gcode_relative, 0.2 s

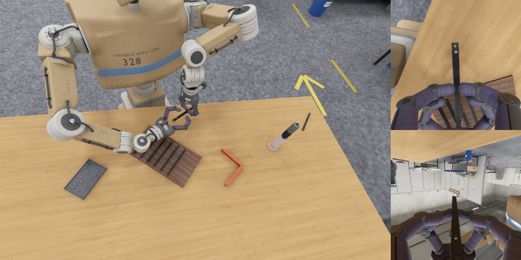R 333 72 899, -26 97 0, -97 -26 0, 36, tips 0 -26 130, 0 26 131. L 330 88 897, 0 0 -100, 97 23 0, 4, tips 0 12 130, 0 -9 130. Base. Camera 756 -212 1637, -38 33 -86, 49 87 12

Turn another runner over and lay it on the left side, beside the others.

T1 G91 G1 X2.0 Y-9.4 Z-0.4 A0.0 B0.0 C0.0 S36.0
T2 G91 G1 X0.0 Y0.0 Z0.0 A0.0 B0.0 C0.0 S0.0
